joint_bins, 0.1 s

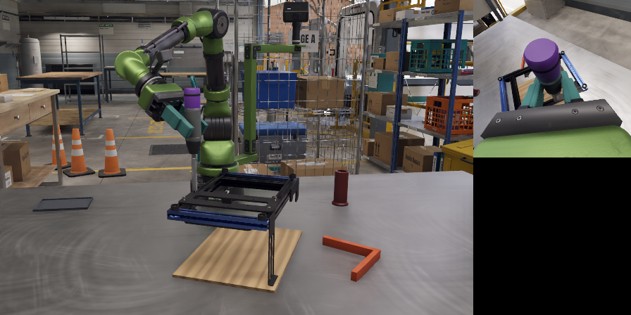R joints 49 14 -38 104 40 93 39, 240 -370 282, 83 4 -56, 5 -100 1, 36. Camera 859 -1052 431, -58 78 -22, 80 60 0

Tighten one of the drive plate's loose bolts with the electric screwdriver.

128 128 128 128 128 128 127 71
